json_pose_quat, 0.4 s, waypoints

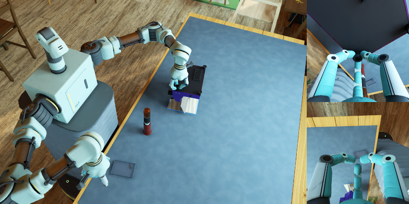R 393 -307 1075, 0 0 -100, -85 52 0, 14, tips 0 -15 132, 13 7 133, -13 7 132. L 477 338 966, 0 -1 -100, 100 4 0, 16, tips 0 16 146, 14 -8 146, -14 -8 146. Base. Camera 725 -583 2034, -24 57 -79, 92 40 1
{"right": {"position": [0.393, -0.307, 1.075], "rotation": [0.001, -0.489, 0.872, 0.000], "gripper": 0.014, "thumb": [0.000, -0.015, 0.132], "index": [0.013, 0.007, 0.133], "middle": [-0.013, 0.007, 0.132]}, "left": {"position": [0.477, 0.338, 0.966], "rotation": [0.001, 0.691, 0.722, -0.003], "gripper": 0.016, "thumb": [0.000, 0.016, 0.146], "index": [0.014, -0.008, 0.146], "middle": [-0.014, -0.008, 0.146]}, "base": [0.000, 0.000, 0.000]}

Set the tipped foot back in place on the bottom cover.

{"right": {"thumb": [0.000, -0.014, 0.133]}, "left": {"position": [0.473, 0.334, 0.976], "gripper": 0.001, "thumb": [0.000, 0.011, 0.144], "index": [0.007, -0.005, 0.143], "middle": [-0.008, -0.004, 0.143]}}
